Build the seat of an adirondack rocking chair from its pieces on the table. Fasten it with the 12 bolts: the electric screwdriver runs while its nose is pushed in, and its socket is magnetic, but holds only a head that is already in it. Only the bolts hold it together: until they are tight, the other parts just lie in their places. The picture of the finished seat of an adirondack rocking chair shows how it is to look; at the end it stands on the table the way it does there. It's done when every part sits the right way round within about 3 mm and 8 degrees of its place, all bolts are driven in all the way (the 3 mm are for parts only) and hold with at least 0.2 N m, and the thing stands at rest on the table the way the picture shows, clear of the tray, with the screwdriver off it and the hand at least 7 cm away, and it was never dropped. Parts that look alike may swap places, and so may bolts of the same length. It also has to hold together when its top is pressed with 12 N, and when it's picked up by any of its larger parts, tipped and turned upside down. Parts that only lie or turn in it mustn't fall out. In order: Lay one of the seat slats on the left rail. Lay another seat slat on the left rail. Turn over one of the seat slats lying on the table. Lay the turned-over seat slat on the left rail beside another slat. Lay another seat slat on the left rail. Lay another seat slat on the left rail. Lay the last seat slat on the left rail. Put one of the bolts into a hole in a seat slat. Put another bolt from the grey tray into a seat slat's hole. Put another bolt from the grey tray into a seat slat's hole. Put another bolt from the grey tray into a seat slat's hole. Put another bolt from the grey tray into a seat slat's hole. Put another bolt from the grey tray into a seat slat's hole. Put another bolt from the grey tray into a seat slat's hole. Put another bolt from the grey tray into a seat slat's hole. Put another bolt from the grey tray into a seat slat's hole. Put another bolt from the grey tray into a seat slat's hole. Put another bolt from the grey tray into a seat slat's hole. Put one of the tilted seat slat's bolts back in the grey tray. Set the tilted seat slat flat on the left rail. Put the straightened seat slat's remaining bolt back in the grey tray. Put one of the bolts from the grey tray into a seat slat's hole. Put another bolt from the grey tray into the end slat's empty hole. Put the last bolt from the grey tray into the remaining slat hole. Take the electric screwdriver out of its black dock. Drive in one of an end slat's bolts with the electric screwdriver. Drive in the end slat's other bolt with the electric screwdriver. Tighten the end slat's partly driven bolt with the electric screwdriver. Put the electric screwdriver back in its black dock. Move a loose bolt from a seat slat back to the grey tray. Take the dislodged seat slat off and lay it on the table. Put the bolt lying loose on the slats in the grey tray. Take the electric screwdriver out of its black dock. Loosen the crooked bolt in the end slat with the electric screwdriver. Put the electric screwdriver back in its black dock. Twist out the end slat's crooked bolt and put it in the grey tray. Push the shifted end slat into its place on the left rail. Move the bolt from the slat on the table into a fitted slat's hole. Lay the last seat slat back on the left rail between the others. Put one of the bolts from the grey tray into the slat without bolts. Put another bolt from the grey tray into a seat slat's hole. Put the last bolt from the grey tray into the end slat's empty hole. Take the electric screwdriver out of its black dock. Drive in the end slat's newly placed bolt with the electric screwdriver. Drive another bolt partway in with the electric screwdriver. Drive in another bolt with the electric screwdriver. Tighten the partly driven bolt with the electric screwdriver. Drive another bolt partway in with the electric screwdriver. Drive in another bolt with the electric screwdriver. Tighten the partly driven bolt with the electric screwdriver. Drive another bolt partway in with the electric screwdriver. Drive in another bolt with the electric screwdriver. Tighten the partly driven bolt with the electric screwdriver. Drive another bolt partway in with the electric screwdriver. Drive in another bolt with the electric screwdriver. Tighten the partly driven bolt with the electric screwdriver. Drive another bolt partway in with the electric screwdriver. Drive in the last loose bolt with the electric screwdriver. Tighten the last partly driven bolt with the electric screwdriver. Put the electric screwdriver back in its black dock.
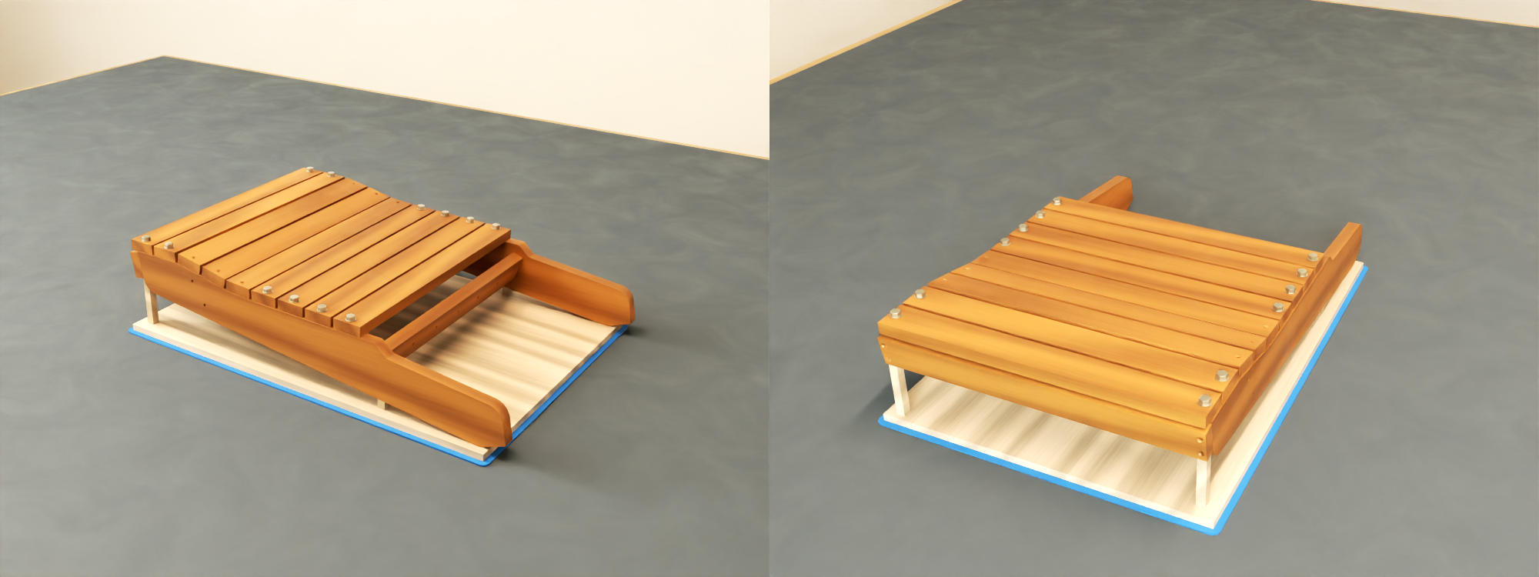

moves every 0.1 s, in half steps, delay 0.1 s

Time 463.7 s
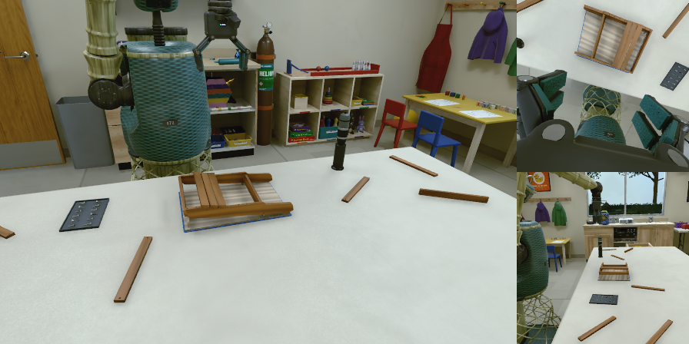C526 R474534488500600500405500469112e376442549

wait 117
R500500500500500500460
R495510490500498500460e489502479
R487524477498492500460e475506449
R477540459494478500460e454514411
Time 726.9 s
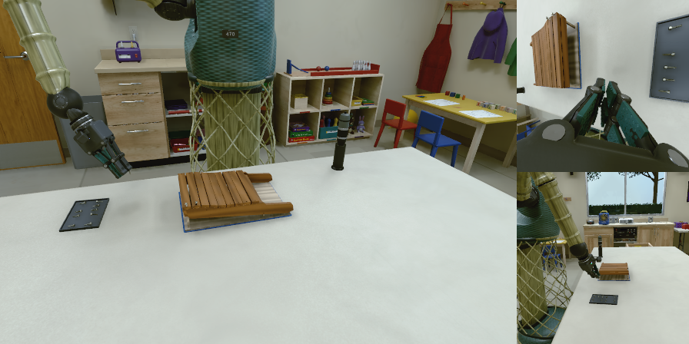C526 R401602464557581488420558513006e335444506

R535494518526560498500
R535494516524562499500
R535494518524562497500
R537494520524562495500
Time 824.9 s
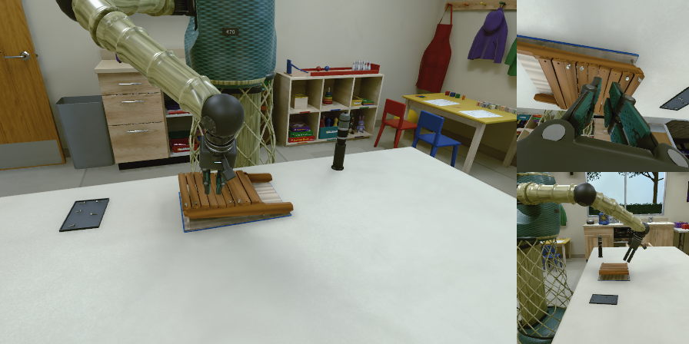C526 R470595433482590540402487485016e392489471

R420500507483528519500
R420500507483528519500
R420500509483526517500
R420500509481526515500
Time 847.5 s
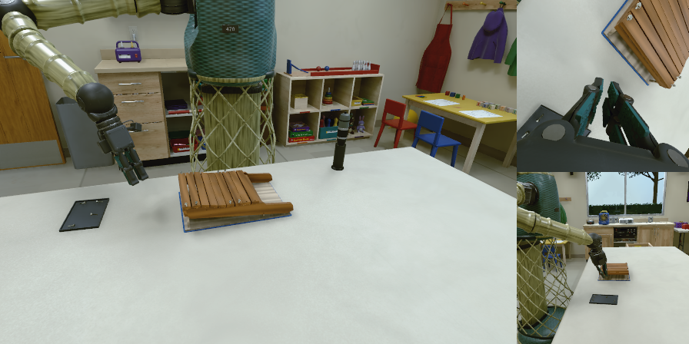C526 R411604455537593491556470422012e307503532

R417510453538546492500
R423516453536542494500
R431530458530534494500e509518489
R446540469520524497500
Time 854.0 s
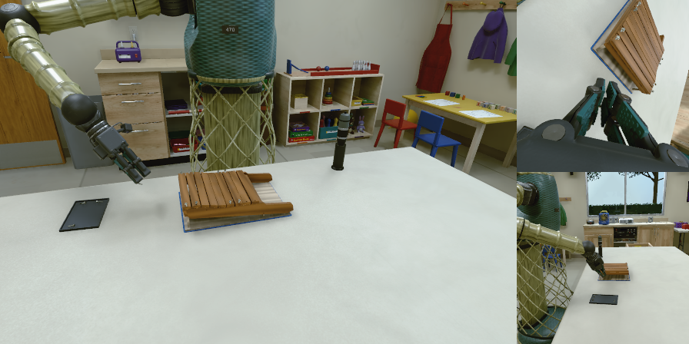C526 R417603460560579489554450432006e302507541

R579490547462470526500
R581490547462470528500
R581490547462468530500
R585490549462464534500e549536443
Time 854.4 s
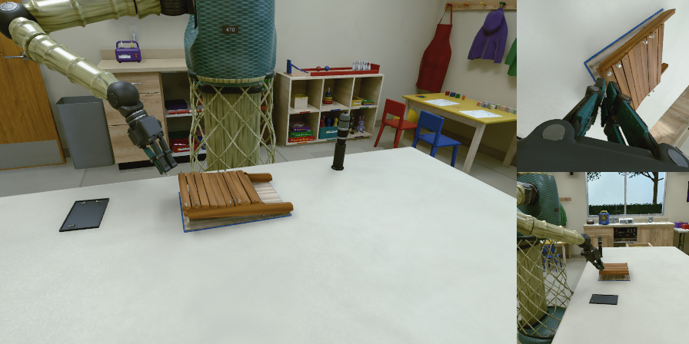C526 R434601471548585477576447463006e306507534

R587490549464464536500
R587488549466466538500
R587486549468466540500
R585488549472464540500
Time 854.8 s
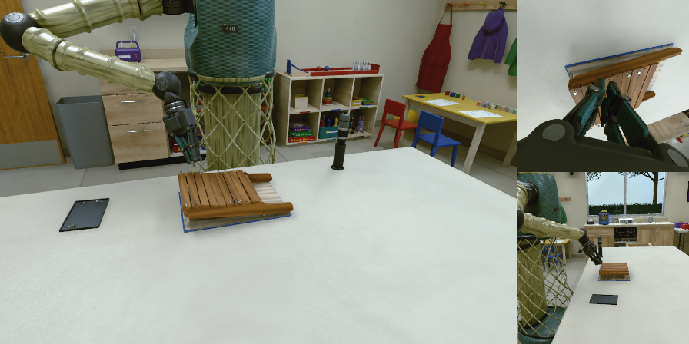C526 R453598481533587465593464498006e319515519

R583496549477466542500e622536402
R579506549478470539500
R565530540486478529500
R544548527493488516500
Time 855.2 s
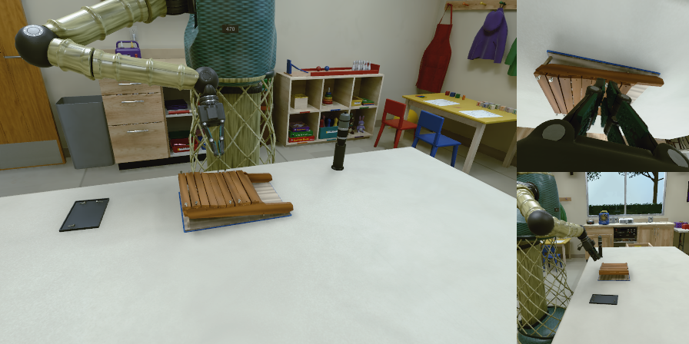C526 R471597492518587454596494526006e344522499

R521548515
R506538506
R500520500
hold
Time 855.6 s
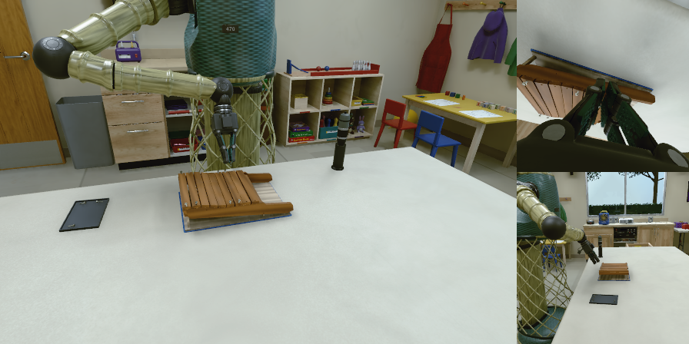C526 R476605496514587452595502531006e355529495

hold
hold
hold
hold
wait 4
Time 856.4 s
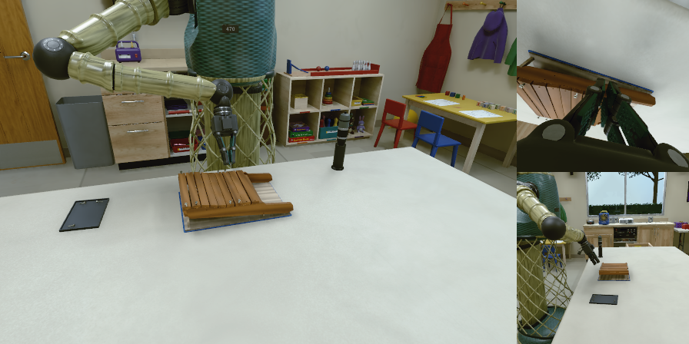C526 R476607495514587452595501531006e354529495

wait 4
R502502496
R505502488
R505502486500500502500
R505502486
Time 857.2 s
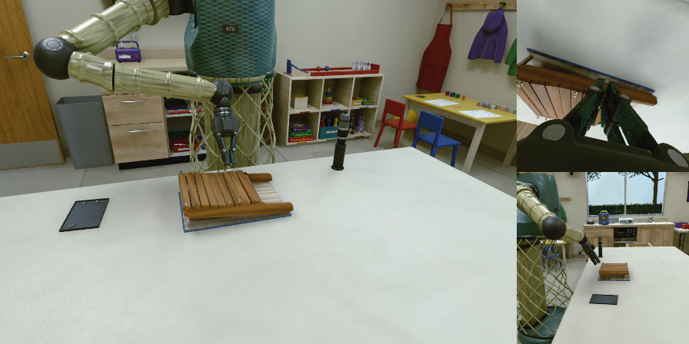C526 R477607494514587452595501531006e355529495

R503502488
R503502490
hold
R502502498
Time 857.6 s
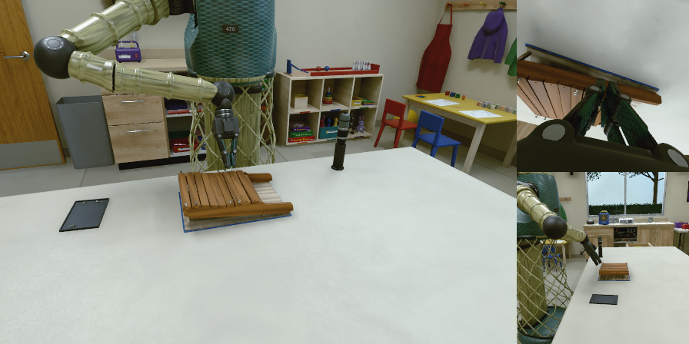C526 R478608492514587452595502531006e356528494

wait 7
R500500500
R500502500
R500504500
R502504500
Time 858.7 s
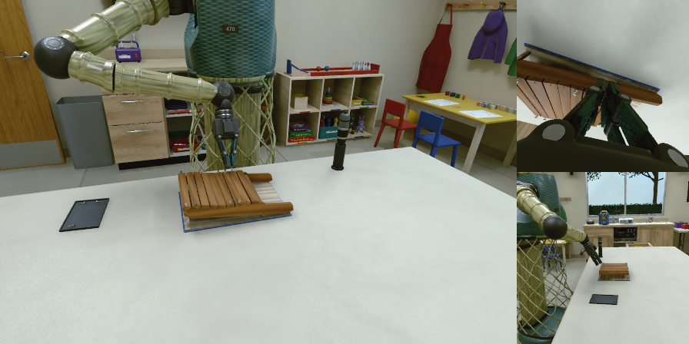C526 R478608491514587452595502531006e356528494

R502504500
R502504500
R502504500
R500504500
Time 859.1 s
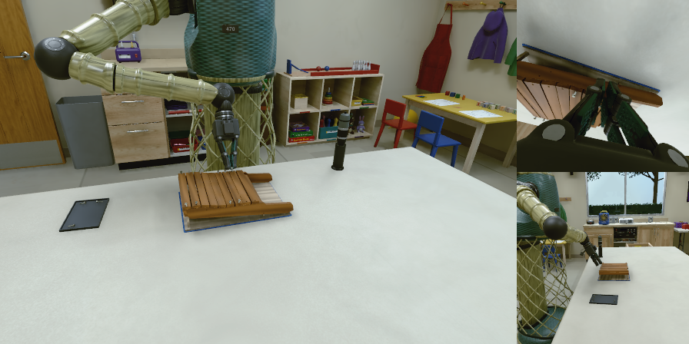C526 R478609491514587453595502531006e356529494

R500504500
hold
R500502500
R500504500
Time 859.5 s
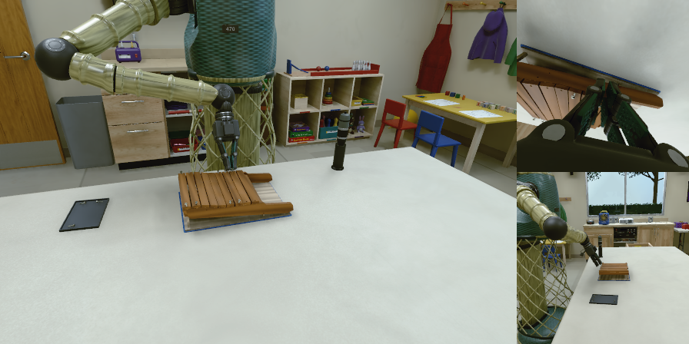C526 R478610491514587452595502531006e356529494

hold
hold
hold
hold
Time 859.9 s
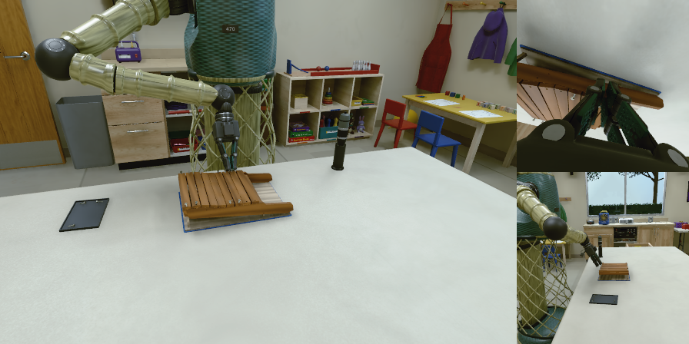C526 R478611491514587452595502531006e356530494

hold
hold
hold
hold
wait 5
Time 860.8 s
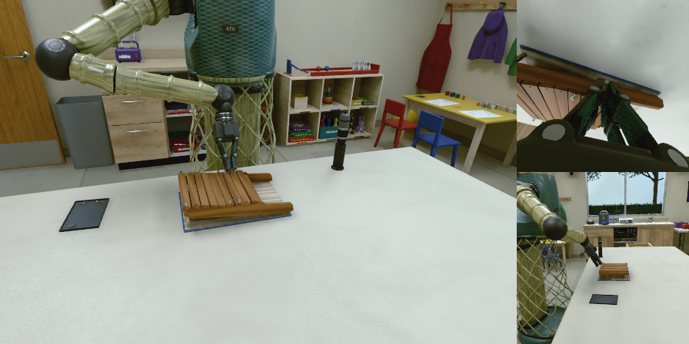C526 R478611491514587452595502531006e356530494

hold
R502500502500500500515
R502500502500500500507
R500500500
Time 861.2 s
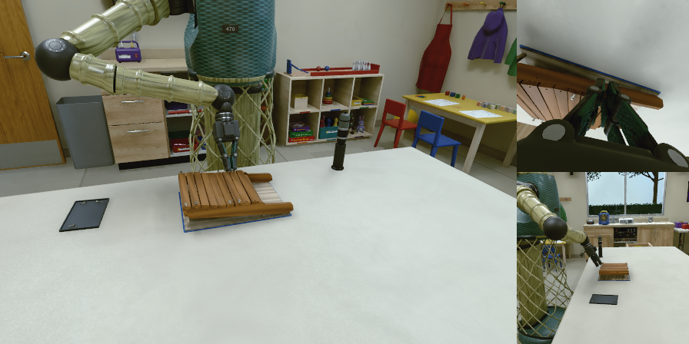C526 R478611491514587452595502531012e356530494

hold
R500500500
hold
hold
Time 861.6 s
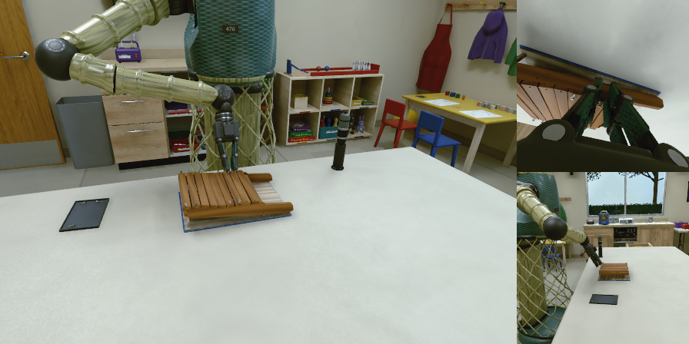C526 R478611491514587452595502531013e356530494

hold
hold
hold
hold
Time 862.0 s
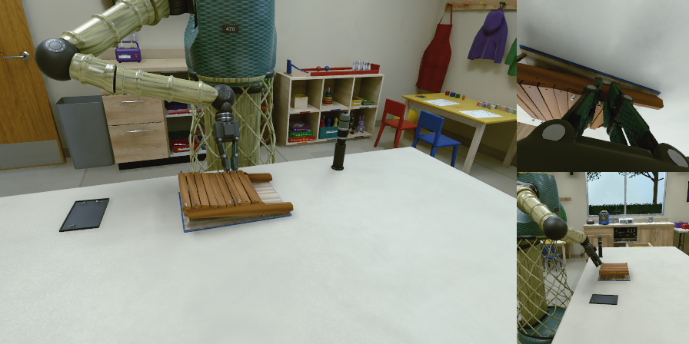C526 R478611491514587452595502531013e356530494

hold
hold
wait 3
R500498500
R500482500
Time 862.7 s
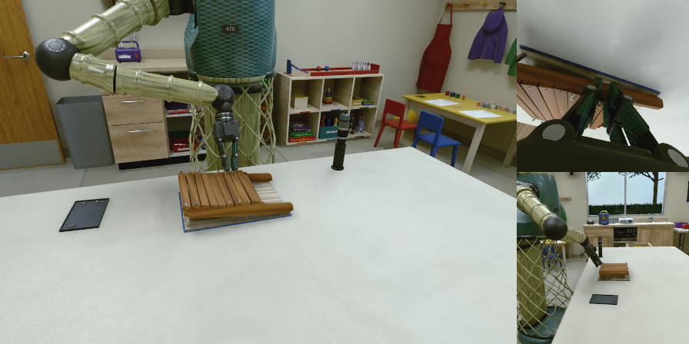C526 R478611491514587453595502531013e356530494

R498462500
R488444495500502498500e476474501
R473436490504506494500
R447452479511520485500
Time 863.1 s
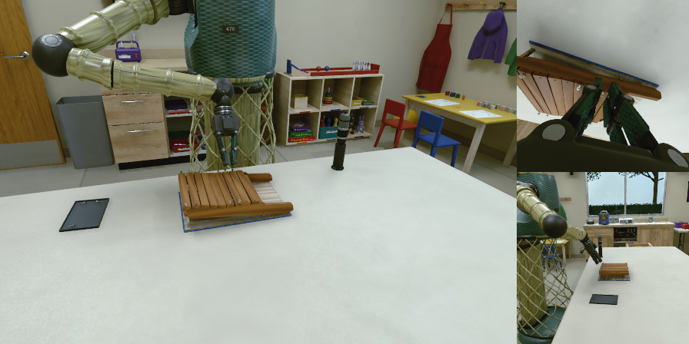C526 R477603491514587452595501531013e354526494

R422478471520532475503
R406500468524540470500
R404506466526542470500
R404510466528544472496e398476593
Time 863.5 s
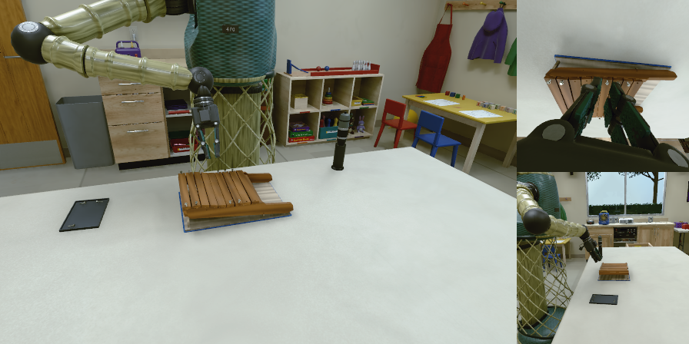C526 R462597485519590460598484509016e334519506

R406510466530544472500
R406512468530546474500
R406510466531546478500
R406512466533544480500
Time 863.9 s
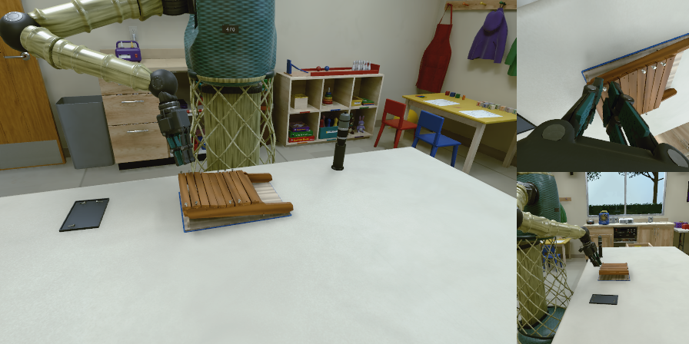C526 R441600478526593473590466471012e314513524

R408512466533544480500e456474559
R408512468533546482500
R406510468535544486500
R406508466535544488500
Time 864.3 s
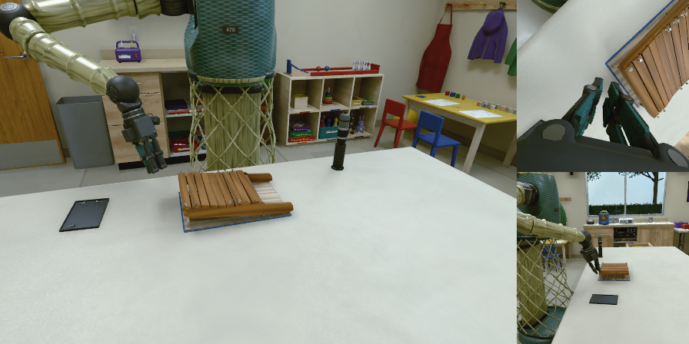C526 R421602471533593486568466435012e304507537

R408510466535544488500e484490529
R406512466537546490500
R406516470540544494500
R414524471534536496500
